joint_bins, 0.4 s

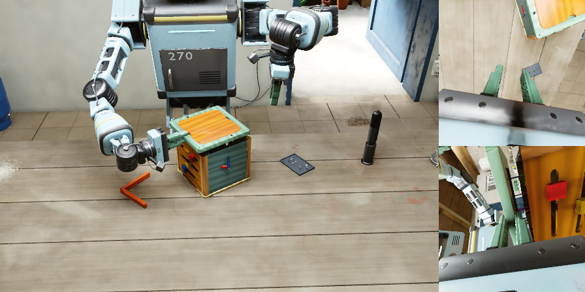R joints 80 18 -73 49 -25 92 -13, 494 -29 213, -52 85 1, -1 0 -100, 14. L joints 128 41 -95 79 108 -97 -54, 550 259 384, -1 -11 -99, -100 6 0, 33. Torso joints 464. Base. Camera 1756 80 1049, -82 1 -57, 2 100 -2

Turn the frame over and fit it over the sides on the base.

126 125 127 121 127 131 123 0 128 128 128 128 128 128 128 76 128 128 128 128
